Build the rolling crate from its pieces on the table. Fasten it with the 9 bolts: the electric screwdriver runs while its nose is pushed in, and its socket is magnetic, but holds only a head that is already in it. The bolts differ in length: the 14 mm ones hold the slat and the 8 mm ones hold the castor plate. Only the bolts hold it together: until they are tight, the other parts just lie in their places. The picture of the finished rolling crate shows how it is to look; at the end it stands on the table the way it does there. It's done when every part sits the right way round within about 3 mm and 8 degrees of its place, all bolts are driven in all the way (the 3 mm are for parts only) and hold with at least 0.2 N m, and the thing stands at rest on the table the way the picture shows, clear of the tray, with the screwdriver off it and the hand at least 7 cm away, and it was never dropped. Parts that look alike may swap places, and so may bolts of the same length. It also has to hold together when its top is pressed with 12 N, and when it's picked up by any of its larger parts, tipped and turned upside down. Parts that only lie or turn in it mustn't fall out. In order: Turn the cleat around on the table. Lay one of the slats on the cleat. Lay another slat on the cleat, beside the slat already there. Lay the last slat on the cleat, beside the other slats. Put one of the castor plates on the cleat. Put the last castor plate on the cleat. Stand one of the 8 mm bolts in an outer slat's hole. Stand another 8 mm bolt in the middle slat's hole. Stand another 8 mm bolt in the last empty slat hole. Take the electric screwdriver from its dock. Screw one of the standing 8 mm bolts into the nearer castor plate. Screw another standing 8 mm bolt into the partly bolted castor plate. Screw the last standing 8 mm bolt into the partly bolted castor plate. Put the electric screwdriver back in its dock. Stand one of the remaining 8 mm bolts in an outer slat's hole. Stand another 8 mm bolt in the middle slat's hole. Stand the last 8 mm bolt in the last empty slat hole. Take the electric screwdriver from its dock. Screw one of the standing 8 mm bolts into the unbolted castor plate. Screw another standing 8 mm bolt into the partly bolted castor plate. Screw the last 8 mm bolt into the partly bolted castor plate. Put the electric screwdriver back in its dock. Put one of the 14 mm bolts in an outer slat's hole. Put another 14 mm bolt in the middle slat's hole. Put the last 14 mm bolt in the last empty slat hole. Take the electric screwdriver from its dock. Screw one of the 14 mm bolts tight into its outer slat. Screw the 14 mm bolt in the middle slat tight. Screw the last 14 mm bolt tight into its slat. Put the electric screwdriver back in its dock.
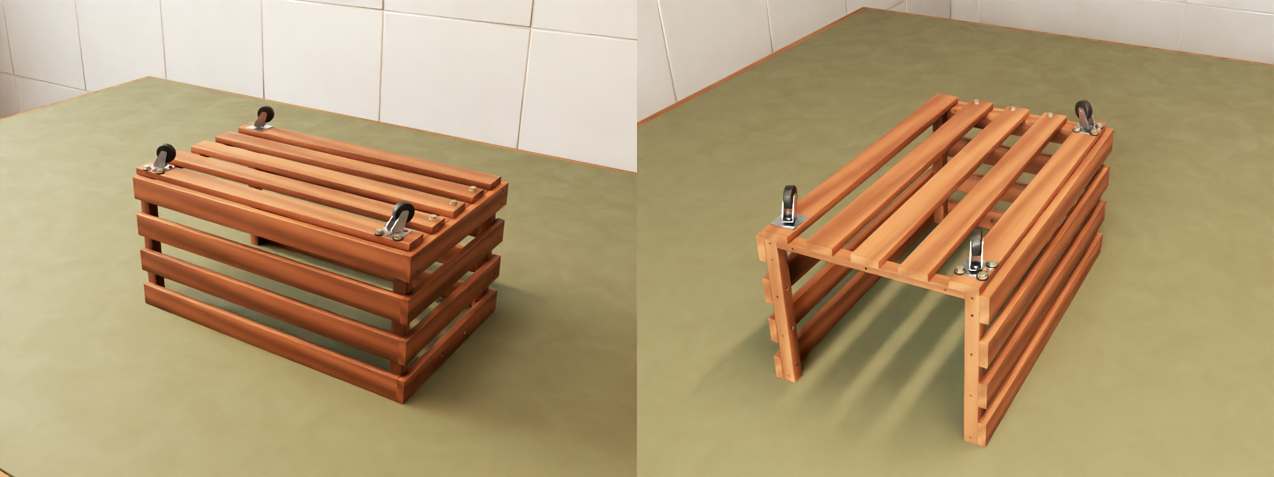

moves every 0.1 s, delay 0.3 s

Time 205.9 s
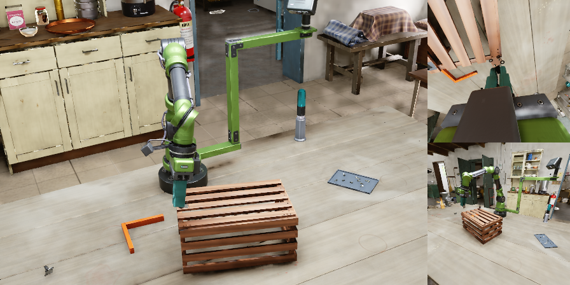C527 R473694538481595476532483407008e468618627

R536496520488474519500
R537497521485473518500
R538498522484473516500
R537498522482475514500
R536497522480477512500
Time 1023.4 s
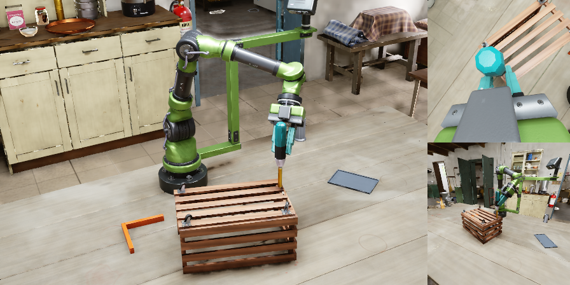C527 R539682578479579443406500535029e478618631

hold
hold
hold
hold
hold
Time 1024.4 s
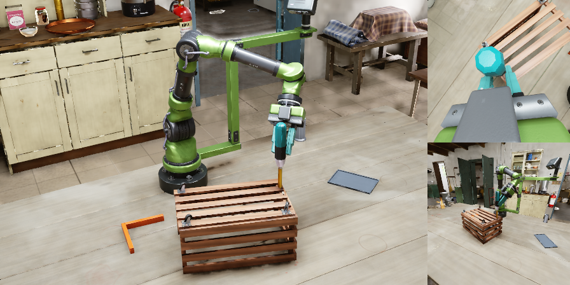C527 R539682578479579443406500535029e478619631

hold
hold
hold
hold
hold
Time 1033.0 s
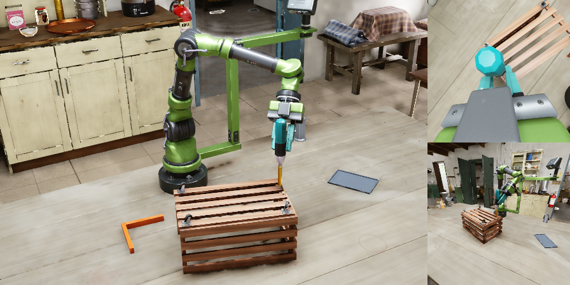C527 R539679578481579442405500531029e477618633

R500484500
R501485497
R501488494500501500500
R501495489
R502501484500501500500
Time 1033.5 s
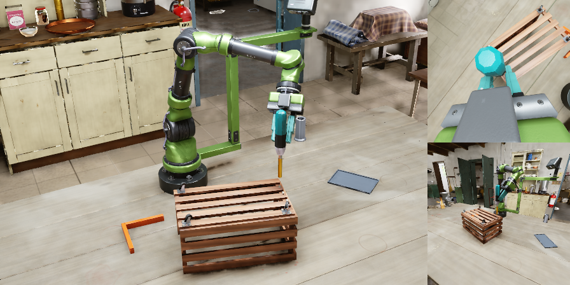C527 R539671578481579442405500531029e477617635

R502506482500502501500
R502507485
R502506488500501500500
R501503492
R500501496
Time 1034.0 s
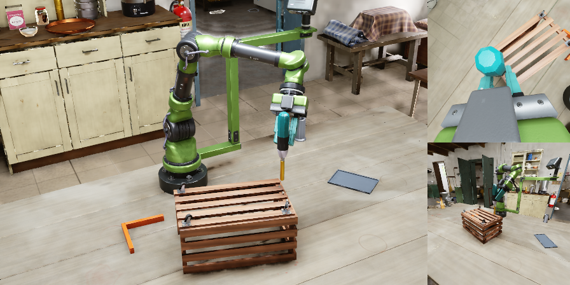C527 R540672570479579443406499534029e480619629

hold
hold
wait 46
R500502500
R500505500
R500509501
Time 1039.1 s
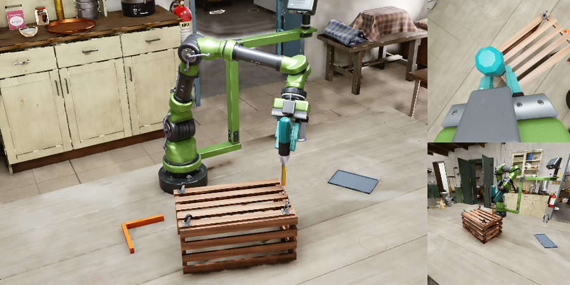C527 R540674568479580443406499534029e480620627

R500510501
R500508500
R500505500
R500503500
R500502501
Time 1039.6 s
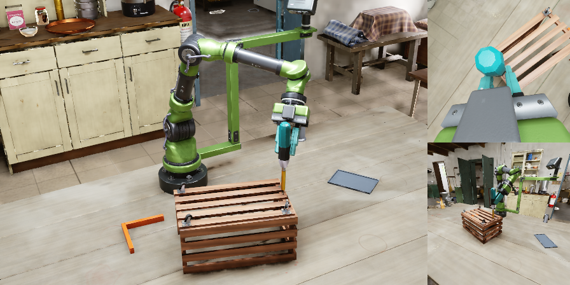C527 R540678568479580443406499534029e480620627

R500502501
R500502501
R500503500
R500503499
R500504499
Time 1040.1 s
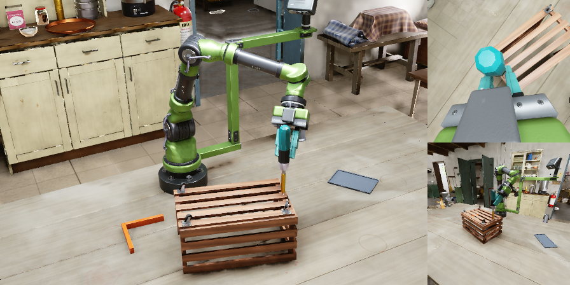C527 R540680568479580443406499534029e481620626

R500506499501500500500
hold
R500505499
R499505500
hold
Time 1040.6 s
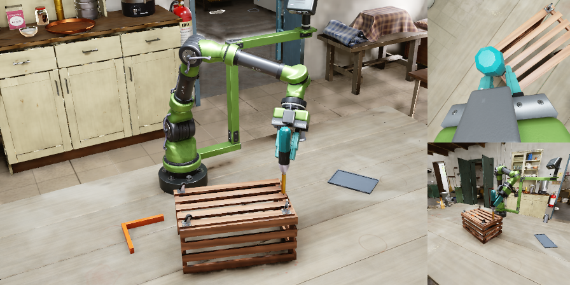C527 R541681568479580444406499534029e481621626

hold
hold
hold
R500504500
hold
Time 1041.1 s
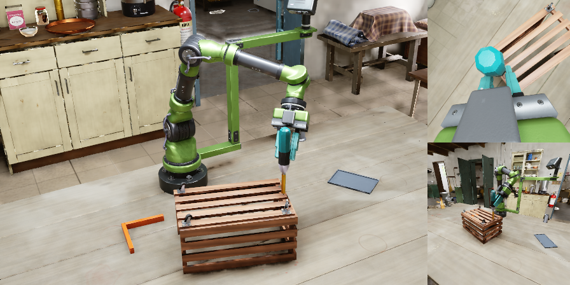C527 R540681568479580443406499534029e481620626

hold
hold
R500505500
hold
hold
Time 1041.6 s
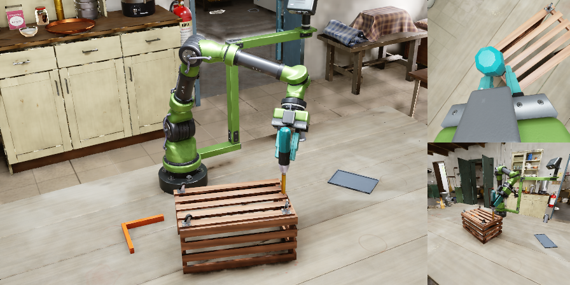C527 R541681568479580443406499534029e481621626

hold
hold
R501504500
hold
R500504500
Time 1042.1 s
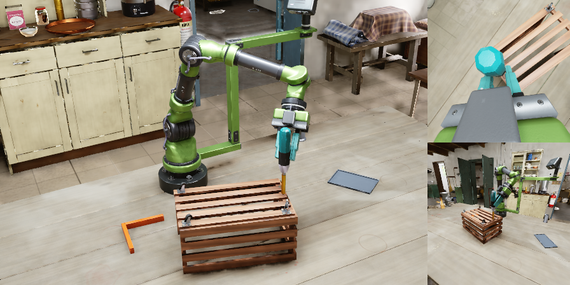C527 R541681568479580443406499534029e481621626

R500505500
hold
hold
hold
R499505499
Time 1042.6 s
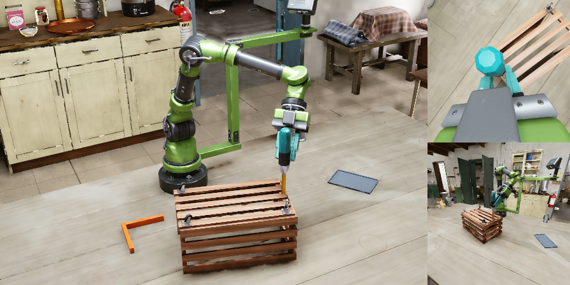C527 R541681568478579443406499534029e481621626

hold
R499505500
hold
hold
hold
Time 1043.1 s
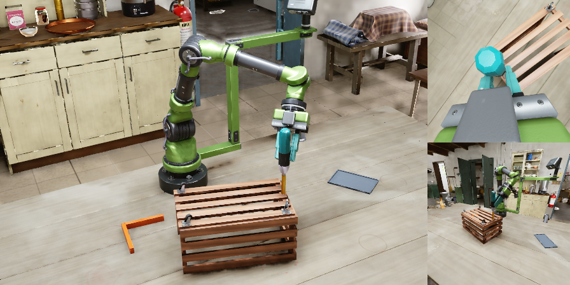C527 R541682568479580443406499534029e481621626

hold
hold
hold
hold
hold
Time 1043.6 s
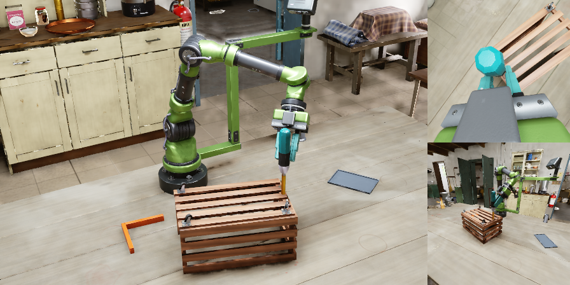C527 R541682568479580443406499534029e481621626

R500505500
hold
hold
hold
hold
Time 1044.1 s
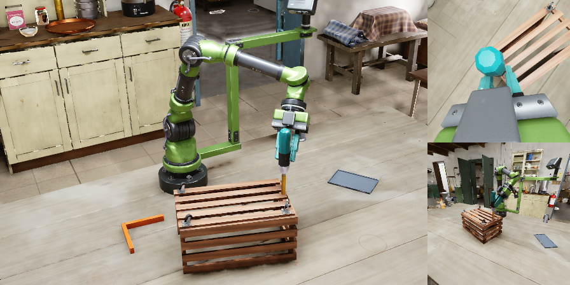C527 R541682568479579443406499534029e481621626

hold
hold
hold
hold
hold
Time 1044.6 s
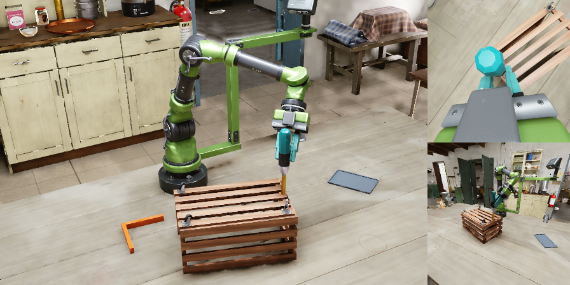C527 R541682568479579443406499534029e481621626

hold
hold
hold
hold
hold
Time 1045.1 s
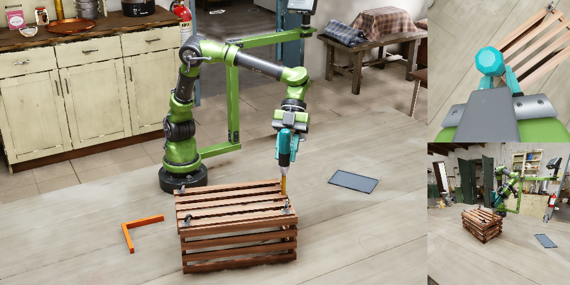C527 R541682568479580443406499534029e481621626

hold
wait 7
R500502500
R500500500
R500499500500498500500
R500499500500497500500
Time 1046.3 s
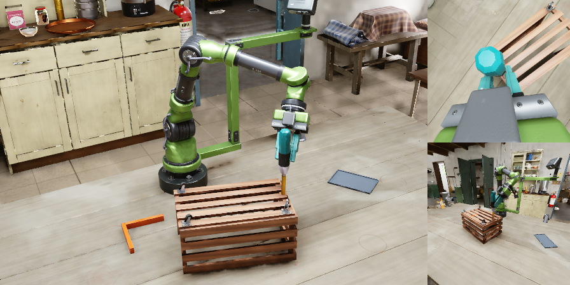C527 R541682568479580443406499534029e481621626

hold
R501499500
hold
R501498500
hold
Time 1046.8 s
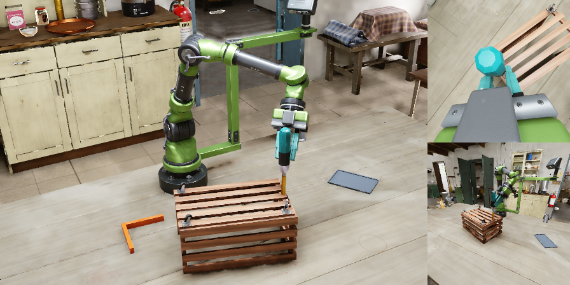C527 R541681568480580443405499532029e480620627

R500497501
hold
R500496500
hold
R500498499
R500498499
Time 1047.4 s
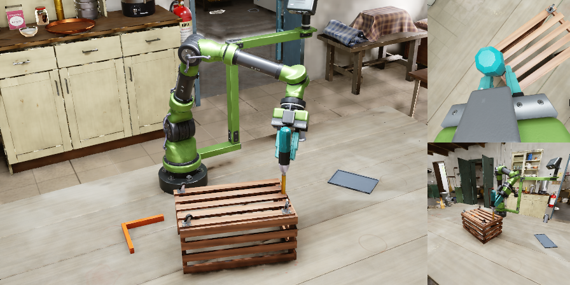C527 R541681568480580443405499532029e480620627

R500498500
R500498500
hold
hold
hold
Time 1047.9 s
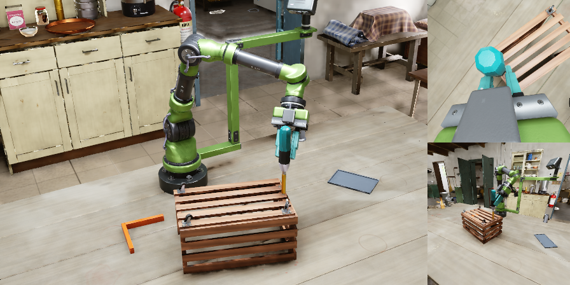C527 R541680568480580443405499532029e480620627

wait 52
R501497501
R501494501
R500490500
R499487500
R500484501
R500483501
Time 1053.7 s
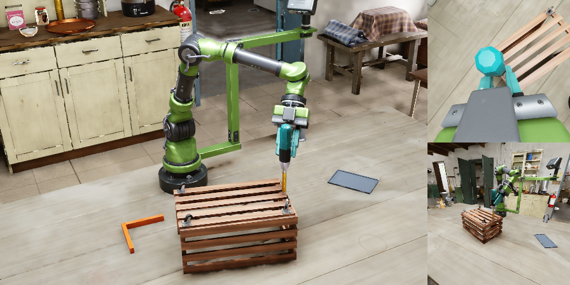C527 R541678568480580443405499532029e480620627

R500486497
R500490493
R501496488499501500500e502504490
R501501485499502500500
R501505484
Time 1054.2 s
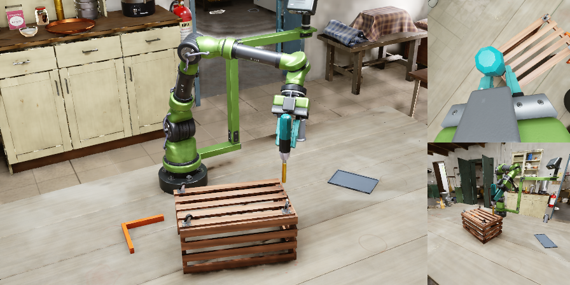C527 R541670567480580443405499532029e480620628

R502506485500501500500
R501505489
R501504494499501499500
R501502497
R500500499500500500500
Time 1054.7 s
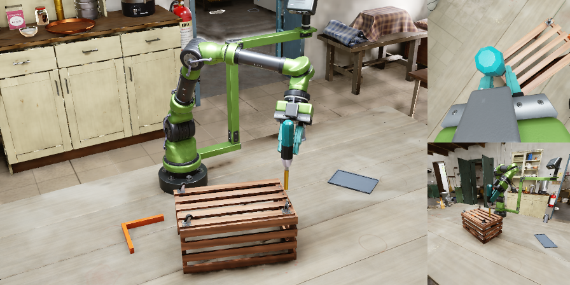C527 R542673559479580444406499534029e482622622

hold
hold
hold
hold
hold
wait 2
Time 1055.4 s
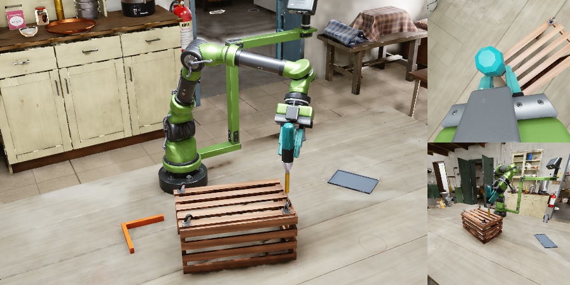C527 R542673558479580443406500535029e482623621

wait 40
R500501500
R499505500
R499509500
R500511500
R500509500
R501506500
R501503501
R501502501
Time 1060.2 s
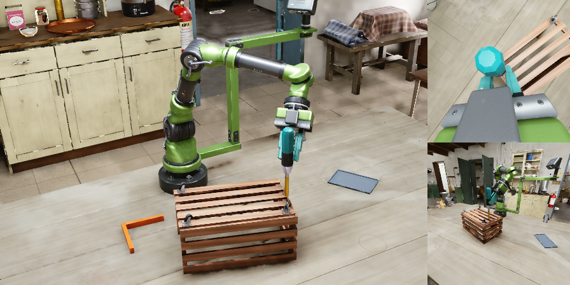C527 R541678558479580443406500535029e482623621

R500502500
R500503499
R500504500
R500504500
R500505500
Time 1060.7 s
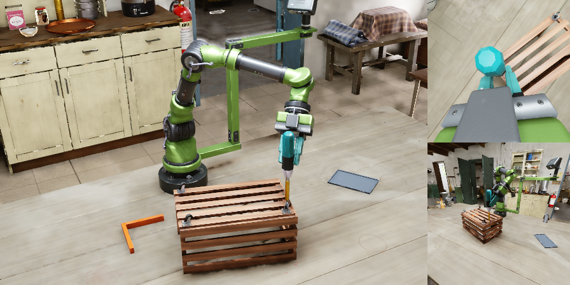C527 R542679558479580443406500535029e483623620

R500506500501500500500
R500507500
hold
R500506500
hold
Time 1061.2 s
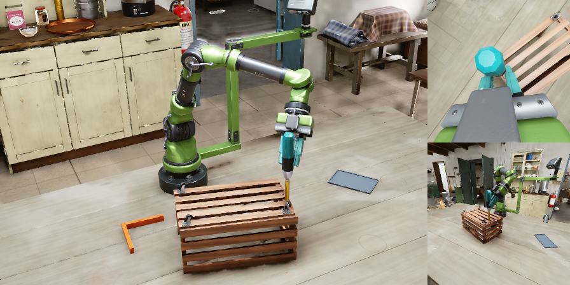C527 R542680558479579443406500535029e483623620

hold
R500506500
hold
R500505499
hold
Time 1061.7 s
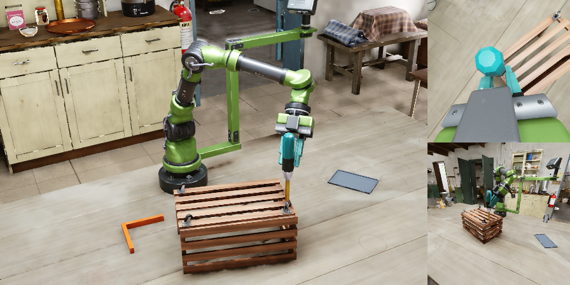C527 R542681558479579443406500535029e483623620

hold
R500505500
hold
R499505500
hold
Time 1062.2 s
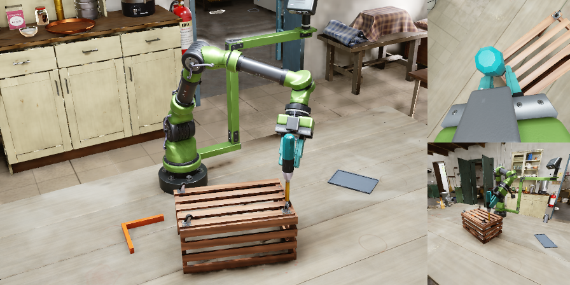C527 R542681558479580443406500535029e483623620

hold
hold
hold
R500505499
hold
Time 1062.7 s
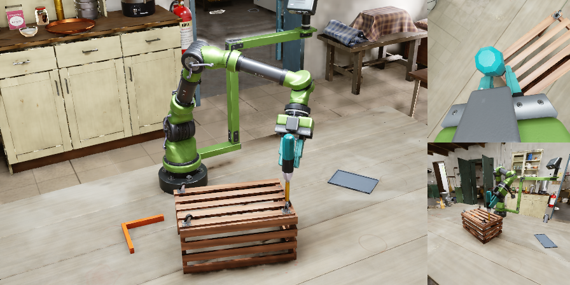C527 R542681558479579443406500535029e483623620

hold
hold
hold
R500505500
hold
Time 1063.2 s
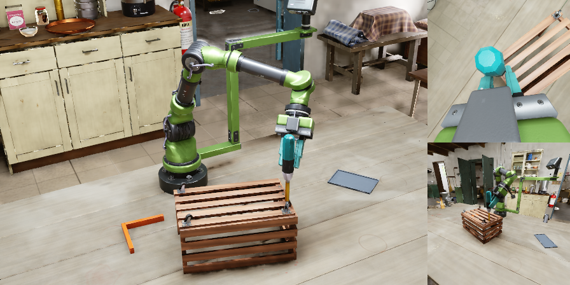C527 R542681558479580443406500535029e483624620

hold
hold
hold
hold
R499505500
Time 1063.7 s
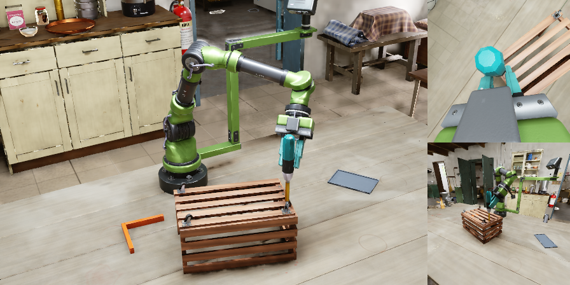C527 R542682558479579443406500535029e483624620

hold
R499505499
R500505499
hold
hold
